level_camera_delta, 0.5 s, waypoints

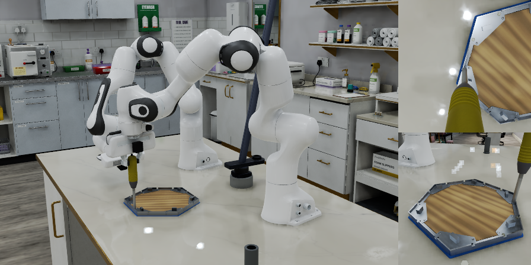R -306 601 1951, 62 26 -74, -77 0 -64, 2. L -258 507 1683, -1 100 0, 73 0 68, 34. Camera 707, 0 23 97, 100 2 0

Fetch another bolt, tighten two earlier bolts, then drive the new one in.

R500500500500500500499 L500506501501500500494
